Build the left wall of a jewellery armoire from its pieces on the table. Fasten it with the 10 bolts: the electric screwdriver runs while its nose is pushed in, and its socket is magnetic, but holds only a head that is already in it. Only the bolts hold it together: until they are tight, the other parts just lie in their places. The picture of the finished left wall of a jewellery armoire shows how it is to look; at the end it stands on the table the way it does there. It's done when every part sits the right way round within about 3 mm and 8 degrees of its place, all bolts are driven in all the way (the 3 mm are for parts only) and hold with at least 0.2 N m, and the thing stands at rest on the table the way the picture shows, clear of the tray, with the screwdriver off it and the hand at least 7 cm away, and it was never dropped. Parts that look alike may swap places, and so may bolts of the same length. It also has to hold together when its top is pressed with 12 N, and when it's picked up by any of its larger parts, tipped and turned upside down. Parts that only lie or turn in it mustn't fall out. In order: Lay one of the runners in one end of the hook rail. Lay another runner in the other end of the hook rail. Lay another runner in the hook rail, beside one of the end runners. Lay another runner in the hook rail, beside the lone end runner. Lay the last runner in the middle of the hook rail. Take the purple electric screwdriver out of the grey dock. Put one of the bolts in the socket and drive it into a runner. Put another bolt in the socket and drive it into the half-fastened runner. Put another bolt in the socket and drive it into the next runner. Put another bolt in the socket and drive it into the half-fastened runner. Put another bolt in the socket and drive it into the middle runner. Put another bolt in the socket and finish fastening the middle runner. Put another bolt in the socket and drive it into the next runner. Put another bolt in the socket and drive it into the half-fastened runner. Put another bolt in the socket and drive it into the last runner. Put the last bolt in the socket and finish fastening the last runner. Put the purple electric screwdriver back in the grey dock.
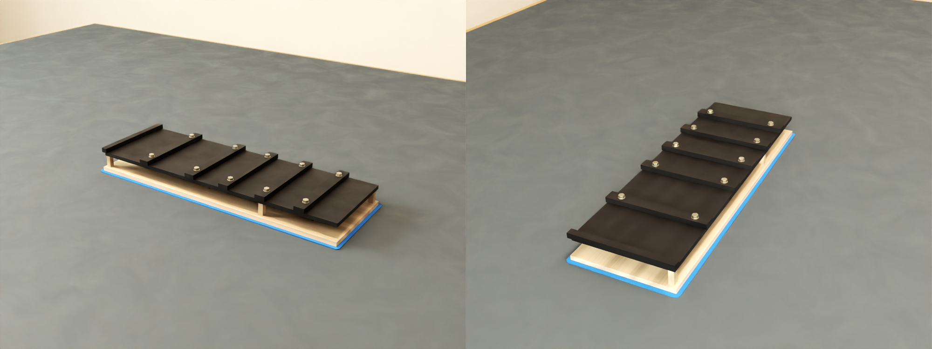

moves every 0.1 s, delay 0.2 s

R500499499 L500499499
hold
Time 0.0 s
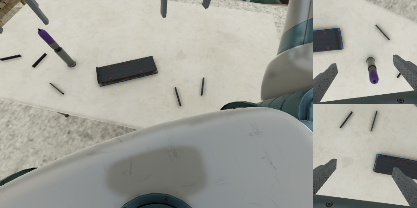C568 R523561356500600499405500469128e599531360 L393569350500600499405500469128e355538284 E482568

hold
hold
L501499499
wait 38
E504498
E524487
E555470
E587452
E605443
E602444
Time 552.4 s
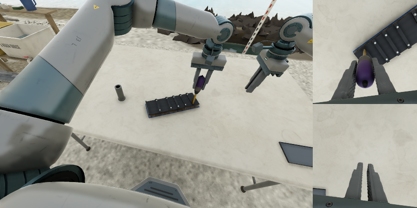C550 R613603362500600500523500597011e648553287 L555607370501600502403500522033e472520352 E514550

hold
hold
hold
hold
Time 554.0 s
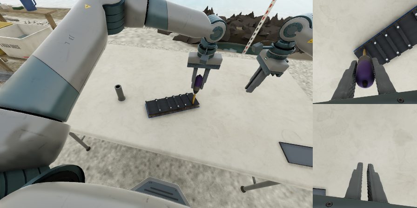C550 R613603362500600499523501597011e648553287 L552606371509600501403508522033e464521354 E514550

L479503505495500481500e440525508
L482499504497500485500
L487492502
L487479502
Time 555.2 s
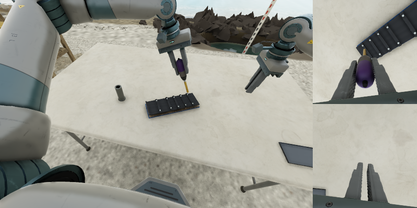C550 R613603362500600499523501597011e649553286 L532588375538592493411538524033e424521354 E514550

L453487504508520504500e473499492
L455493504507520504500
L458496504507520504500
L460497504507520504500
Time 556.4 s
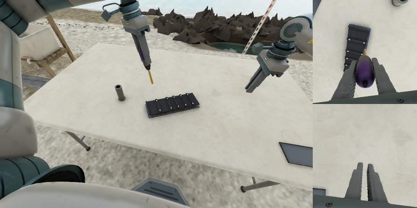C550 R613603362500600499523501597011e649553287 L488576380521598496447515584033e398521345 E514550

L460499504504520504500
L459499504504520504500
L460499504504521505500e484504491
L460499504504521505500
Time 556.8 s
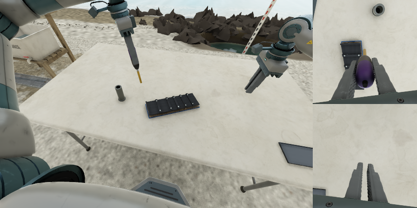C550 R613604362500600499523501597011e649553287 L474576382515599497469508595033e391523342 E514550

L461498503503521505500
L461498503502521505500
L461497504502521505500
L464502504502519505500e488504492
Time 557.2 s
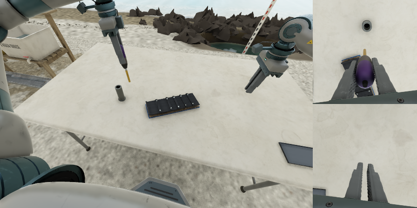C550 R613603362500600499523501597011e649553287 L462576384510599498491503600033e385525338 E514550

L470509503502516504500
L479515502501511503500
L489517501
L495513500
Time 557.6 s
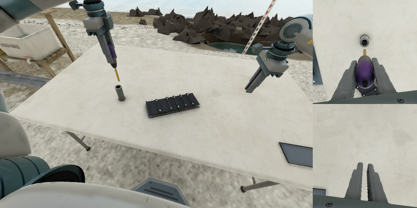C550 R613603362500600499523501597011e649553287 L448577386504600498517501598033e380526335 E514550

L499507499501501500500
hold
hold
L500497499500500500500
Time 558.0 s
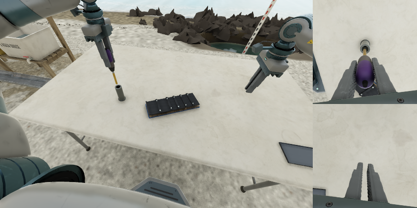C550 R613603362500600499523501597011e649553287 L445583386502600499522501597033e378529334 E514550

hold
hold
hold
hold
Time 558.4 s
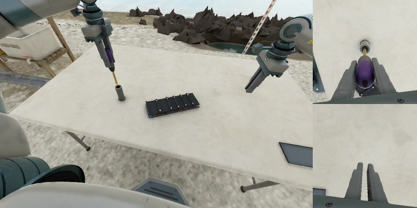C550 R613603362500600499523501597011e649553287 L445583386502600499523500597033e377529334 E514550

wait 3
L501501498
L501506499
L502515499
L502525499
L501533498e500512503
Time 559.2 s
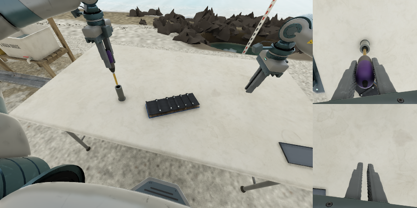C550 R613603362500600499523501597011e649553287 L445584386502600499523501597033e377530334 E514550

L500536499
L499535499
L499532499
L499527499
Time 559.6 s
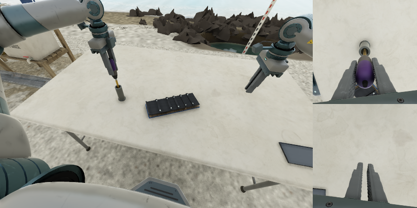C550 R613603362500600499523501597011e649553287 L445596386502600499523501597033e377533335 E514550

L499520499
L500515499
L500512499
L500512499
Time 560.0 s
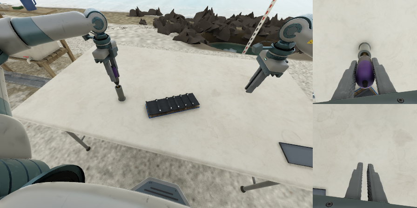C550 R613603362500600499523501597011e649553287 L445605386502600499523501597033e376538335 E514550

L500511499
L500510499
L500508498
L500506498
